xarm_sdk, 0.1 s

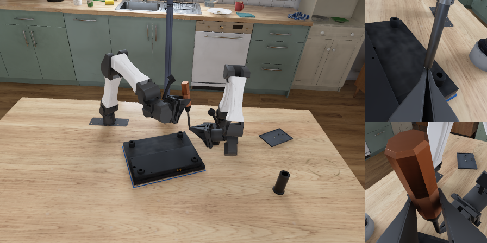R 232 90 267, -58 75 -30, 75 64 15, 31. L 241 125 118, -25 -92 -31, -96 27 -3, 1. Camera 1206 48 850, -81 3 -58, 0 100 5
right.set_servo_cartesian([231.5, 90.0, 266.7, 154.4, -70.3, 154.6])
right.set_gripper_position(356)
left.set_servo_cartesian([240.5, 124.9, 117.9, -174.7, -71.8, -110.6])
left.set_gripper_position(17)

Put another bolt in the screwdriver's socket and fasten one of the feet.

right.set_servo_cartesian([231.8, 89.9, 266.4, 154.7, -70.2, 154.3])
right.set_gripper_position(242)
left.set_servo_cartesian([241.8, 124.5, 118.0, -174.7, -71.8, -110.7])
left.set_gripper_position(0)
